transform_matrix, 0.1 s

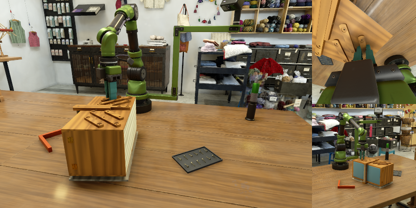R 354 4 183, 0 0 -100, -58 -82 0, 15. Camera 1021 324 400, -93 -19 -33, -21 98 1
matrix: 0.817 -0.576 0.003 0.354 -0.576 -0.817 -0.003 0.004 0.004 0.000 -1.000 0.183; gripper: 0.015

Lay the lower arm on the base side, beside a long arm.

matrix: 0.817 -0.577 0.002 0.354 -0.577 -0.817 -0.002 0.004 0.003 0.000 -1.000 0.183; gripper: 0.030
